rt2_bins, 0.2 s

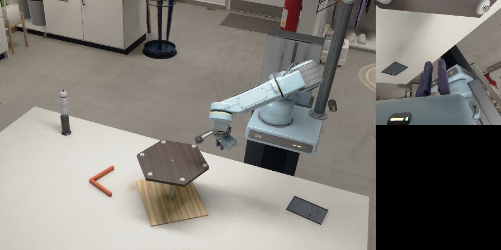R 483 -153 246, -31 -5 -95, -48 -85 20, 12. Base. Camera 1855 178 1266, -79 -27 -56, -36 93 6

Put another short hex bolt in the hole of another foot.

0 130 144 128 134 140 172 212 128 128 128
